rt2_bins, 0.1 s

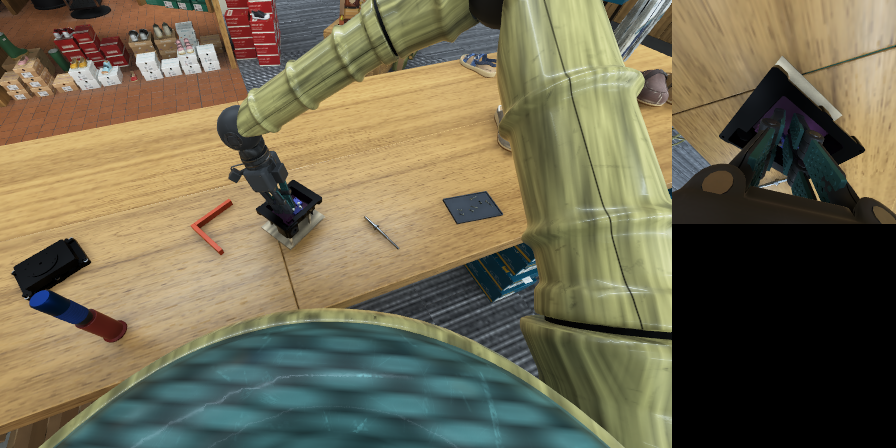R 587 168 89, -4 -24 -97, 98 -19 0, 10. Base. Camera 123 4 652, 59 3 -81, 6 -100 0

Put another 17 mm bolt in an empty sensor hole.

0 128 128 128 128 128 128 207 128 128 128
